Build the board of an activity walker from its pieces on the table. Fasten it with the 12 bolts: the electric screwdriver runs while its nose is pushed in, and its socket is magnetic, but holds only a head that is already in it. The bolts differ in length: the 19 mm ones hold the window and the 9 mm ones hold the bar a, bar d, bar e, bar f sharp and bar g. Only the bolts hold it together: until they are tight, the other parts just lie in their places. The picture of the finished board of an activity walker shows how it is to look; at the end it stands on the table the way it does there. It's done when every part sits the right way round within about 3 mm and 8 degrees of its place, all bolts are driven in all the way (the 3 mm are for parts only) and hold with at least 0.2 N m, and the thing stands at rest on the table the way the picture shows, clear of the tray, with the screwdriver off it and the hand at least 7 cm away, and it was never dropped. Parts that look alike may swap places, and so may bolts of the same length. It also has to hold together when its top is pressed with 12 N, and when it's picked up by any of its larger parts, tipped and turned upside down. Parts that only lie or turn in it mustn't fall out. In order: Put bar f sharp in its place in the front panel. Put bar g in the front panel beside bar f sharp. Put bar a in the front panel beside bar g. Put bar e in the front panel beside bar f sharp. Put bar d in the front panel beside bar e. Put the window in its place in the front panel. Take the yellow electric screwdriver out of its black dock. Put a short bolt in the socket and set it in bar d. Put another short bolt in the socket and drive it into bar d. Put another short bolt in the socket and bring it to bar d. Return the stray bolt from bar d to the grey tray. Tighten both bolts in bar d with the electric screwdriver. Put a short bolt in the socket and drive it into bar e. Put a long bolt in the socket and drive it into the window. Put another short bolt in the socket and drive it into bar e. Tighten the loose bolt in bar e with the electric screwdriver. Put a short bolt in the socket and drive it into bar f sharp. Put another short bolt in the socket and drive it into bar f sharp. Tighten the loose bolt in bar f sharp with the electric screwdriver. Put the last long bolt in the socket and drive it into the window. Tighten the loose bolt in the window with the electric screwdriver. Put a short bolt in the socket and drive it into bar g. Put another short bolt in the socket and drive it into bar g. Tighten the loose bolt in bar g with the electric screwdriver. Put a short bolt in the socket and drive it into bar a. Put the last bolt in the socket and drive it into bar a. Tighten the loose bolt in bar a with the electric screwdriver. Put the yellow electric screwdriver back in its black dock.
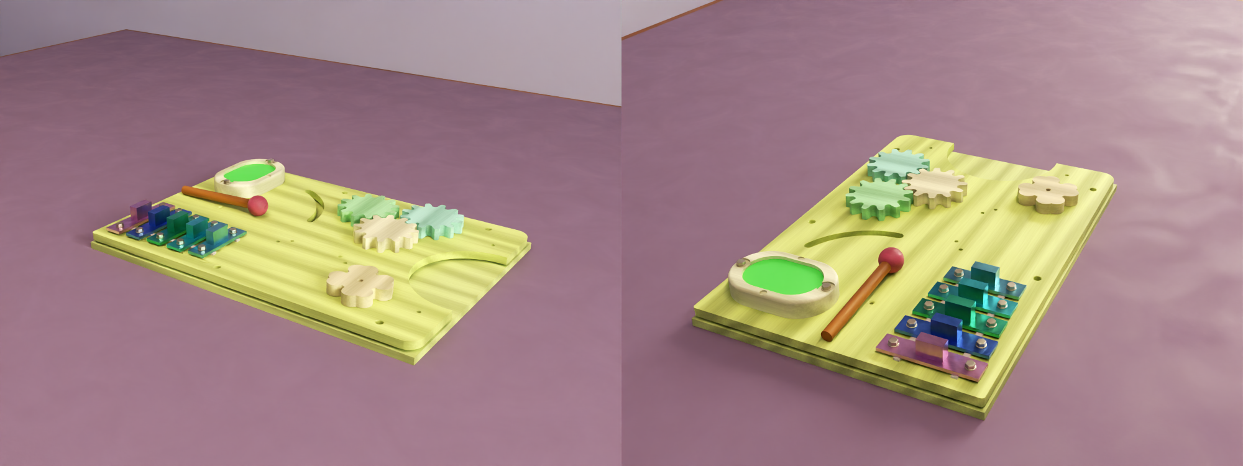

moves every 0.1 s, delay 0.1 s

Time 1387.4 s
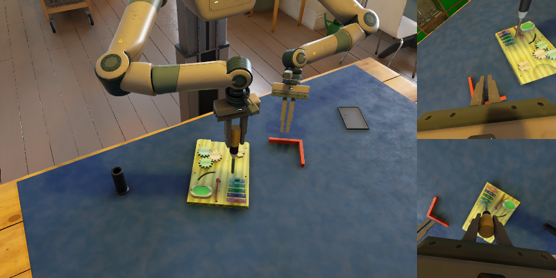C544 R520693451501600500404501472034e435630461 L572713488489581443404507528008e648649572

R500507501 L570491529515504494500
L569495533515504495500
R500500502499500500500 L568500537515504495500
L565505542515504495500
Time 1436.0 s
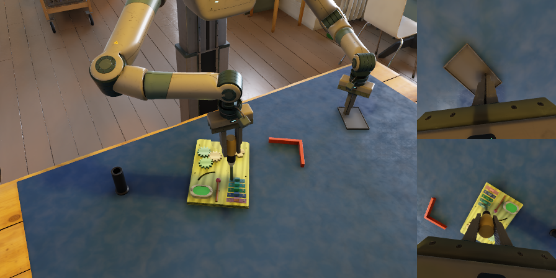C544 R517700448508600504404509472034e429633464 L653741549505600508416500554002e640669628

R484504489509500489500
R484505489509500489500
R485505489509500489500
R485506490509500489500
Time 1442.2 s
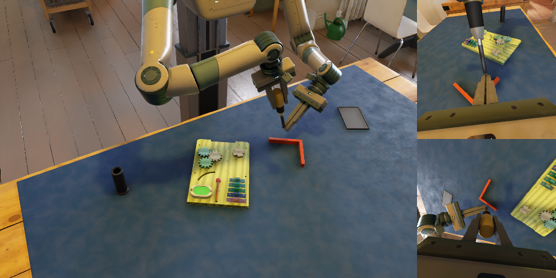C544 R561683491529593521409534476034e461639462 L573722501439563452438500579002e608691618

hold
L500498501
L499498501
hold
L498498500
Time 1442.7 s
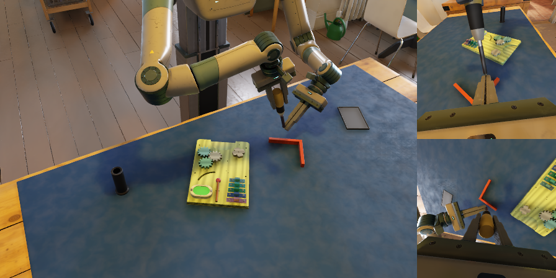C544 R561683491529593521409534476034e461639462 L573721501439563452438500579002e608691618

hold
L499498499
L500498500
hold
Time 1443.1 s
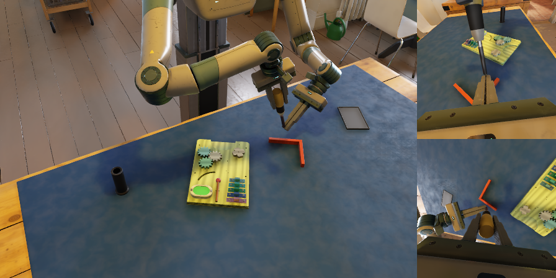C544 R561683491529593521409534476034e461639462 L573721501439563452438500579002e608691618

L500498502
L499498502
L498498501
R499499500498496499500
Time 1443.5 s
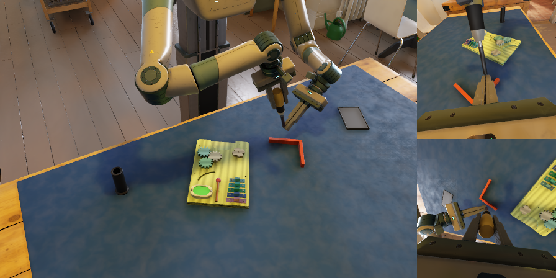C544 R561683491529593521409534476034e460639462 L573721501439563452438500578002e608691618

R499499500495488497500
R499499500493480495500 L499499500
R500499500492475494500 L500499501
R500499501491473493500
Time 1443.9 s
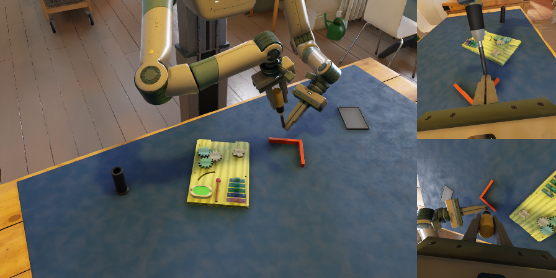C544 R561683491529593521415536462034e460639461 L573721501439563452438500578002e608691618

R500499501491472493500
R500499501491472493500 L499499501
R500499501491473493500
R499499501491473493500 L499498500
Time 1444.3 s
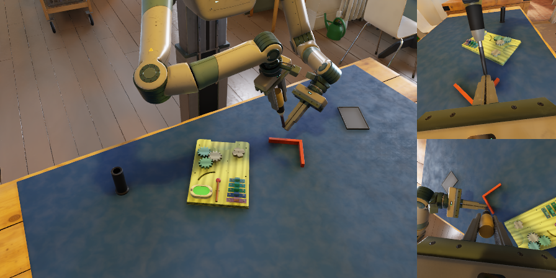C544 R561683491530593522434537435034e460637461 L573721501439563452438500578002e608691618

R500499501491473493500
R500498501491473493500 L500497501
R500498501491473493500
R499498501491473493500
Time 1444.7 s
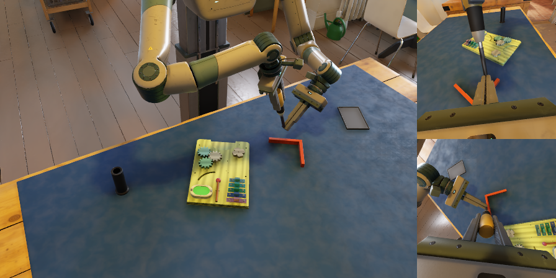C544 R561683491530593522459533415034e459636460 L573721501439563452438500578002e608691617

R499498501491473493500 L499499502
R499498501491473493500
R499498500491473493500 L499499501
R499498500493477494500
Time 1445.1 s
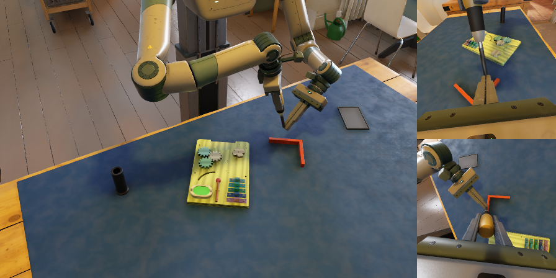C544 R561683491531593522490527404034e459634459 L573721501439563452438500578002e608691618

R500498500495485496500
hold
hold
hold
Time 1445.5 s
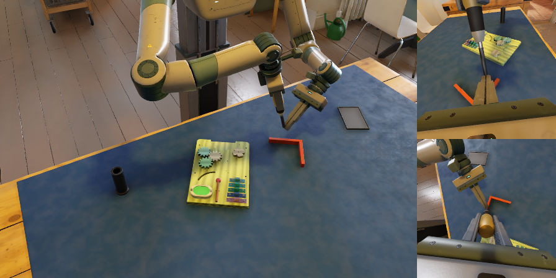C544 R561683491530592523507522403034e459633459 L573721501439563452438500578001e608691618

hold
hold
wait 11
L499499501500500499514
L499499501500500499508
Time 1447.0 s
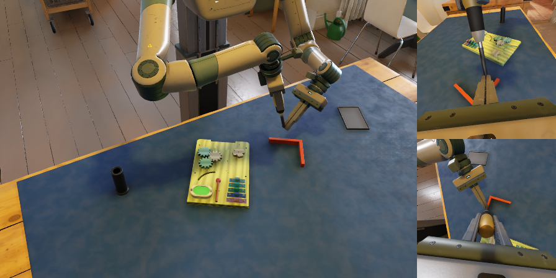C544 R561683491530593523507522403034e459633459 L573721501439563452438500578001e608691618

hold
L503499503
L508498506
R497497500 L518496514501502497500
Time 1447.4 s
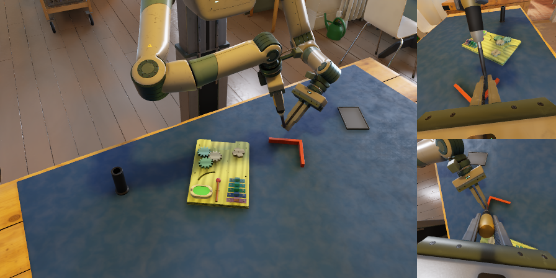C544 R561683491531593522507521403034e459633459 L573721501440563452438501578009e608691618

R495494497500500501500 L529493524502505491500
R489493490498500502500 L541490532503508484500
R483494482497500504500 L550488538504512477500
R476499473495500506500 L557488540505515473500
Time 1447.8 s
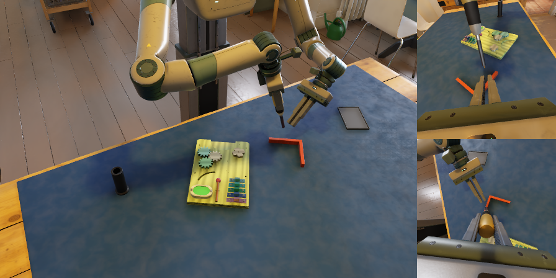C544 R560682490530593522507521402034e458632458 L581719507443569455441504581009e615687621

R472503465494500507500e484484495 L561488542507518470500
R469505460494500508500 L563488542509519470500
R467506459493500508500 L563486544510520471500
R467506459493500508500 L563485544511521472500
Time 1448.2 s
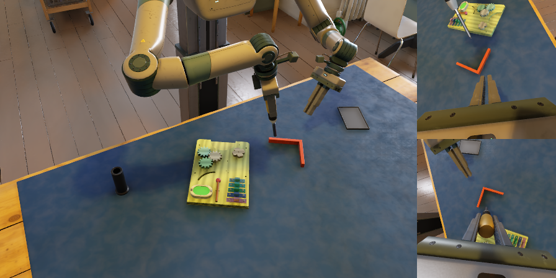C544 R552683480523596516506516401034e453627457 L600716520461586469460515590009e631676624

R467507458493500508500 L563484545513522473500
R468507458493500508500 L561484543513521475500
R468508457493500509500 L556484540513519478500
R468509460493500508500 L544487533512516483500e526470498
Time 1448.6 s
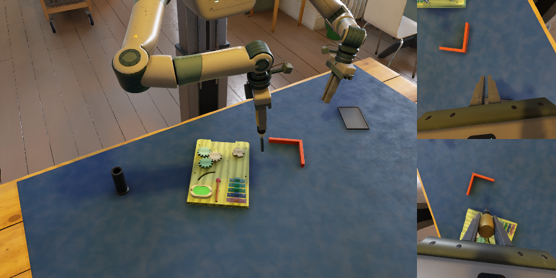C544 R542686466514599509505509400034e448624456 L620711534484598487486511598009e646663624

R469510462493500508500 L532490525509511488500
R473513469494500507500 L519494515506507493500e514483497
R479516476496500505500
R487517485
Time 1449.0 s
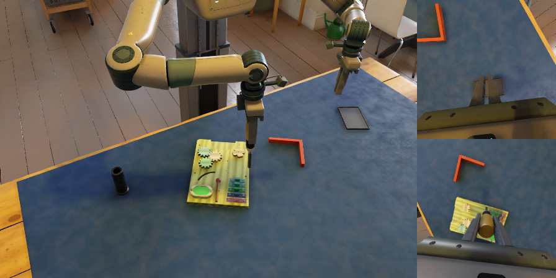C544 R532689454505600502504502400034e444622456 L633708542499600498502502600009e653655625

R493515492
R497509497499500501500
R498505500
hold
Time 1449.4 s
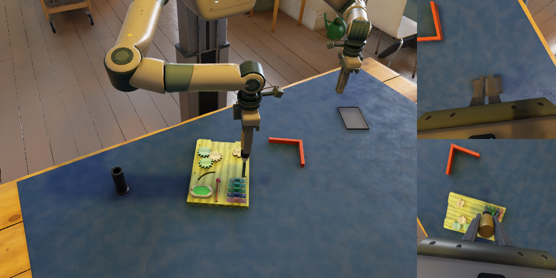C544 R529695449503600500504500400034e443623457 L634708543500600500503500600009e654653625

hold
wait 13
R500499501
R500500501
R500501501
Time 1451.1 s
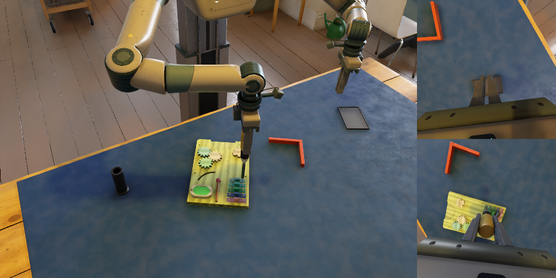C544 R529696450502600500504500400034e443624457 L634708543500600500503500600009e654653625

R500501501
R499501501
R499501501
R499501501
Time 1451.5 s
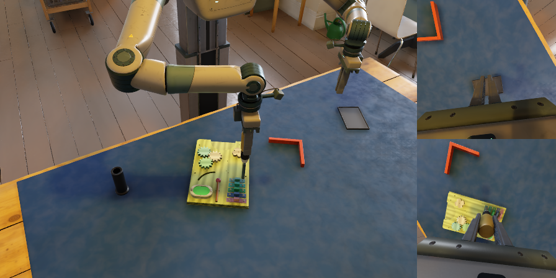C544 R529697450502600500504500400034e443624457 L634708543500600500503500600009e654653625

R500501500
hold
R500500500
R500500501
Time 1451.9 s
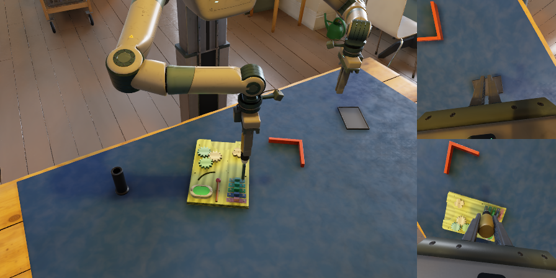C544 R530697450502600500504500400034e443625457 L634708543500600500503500600009e654653625

hold
R499499502
R498498501
hold
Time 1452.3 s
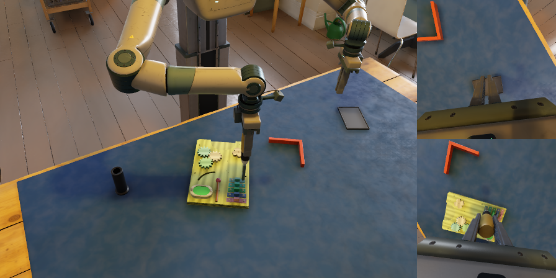C544 R530698450502600500504500400034e444625457 L634708543500600500503500600009e654653625

R499499500
hold
R499498502
R499498502
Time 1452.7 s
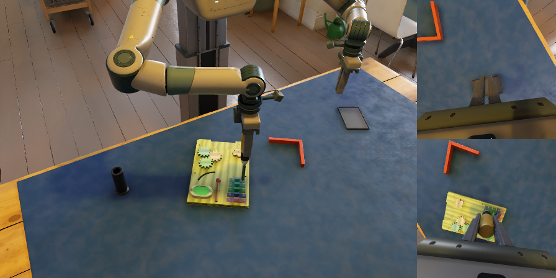C544 R530698449502600500504500400034e443625457 L634708543500600500503500600009e654653625

R499498501
hold
R500499501
hold
R499499502
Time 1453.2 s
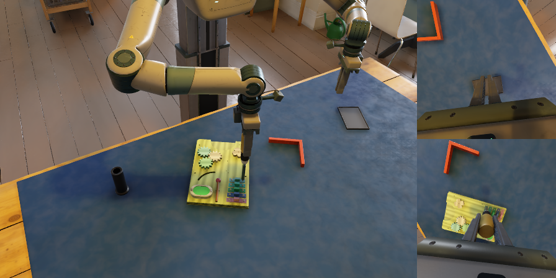C544 R530698450502600500504500400034e443625457 L634708543500600500503500600009e654653625

R498498501
R499498500
hold
hold
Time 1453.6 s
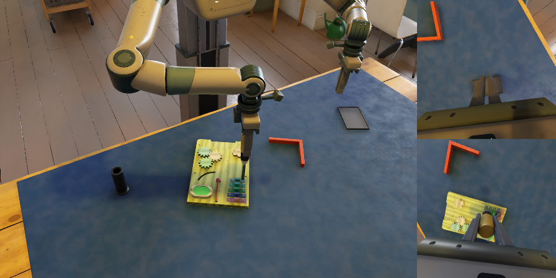C544 R529698450502600500504500400034e443625457 L634708543500600500503500600009e654653625

R499498501
R498498501
R498499501
R500499501
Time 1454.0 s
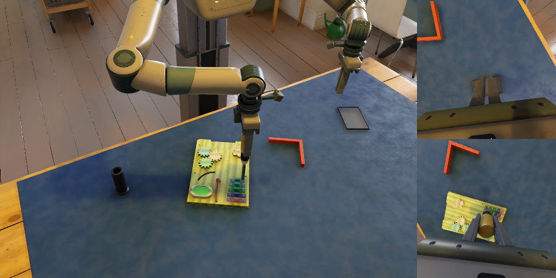C544 R529698450502600500504500400034e443625457 L634708543500600500503500600009e654653625

hold
R500500501
hold
R499500501
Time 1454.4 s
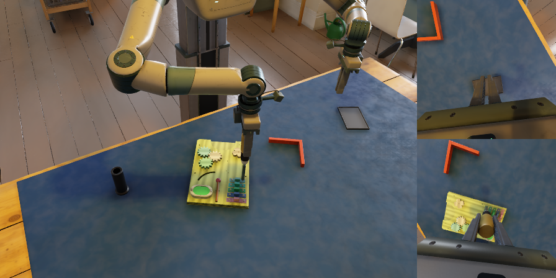C544 R530698450502600500504500400034e444625457 L634708543500600500503500600009e654653625

hold
R499499501
hold
R498499501
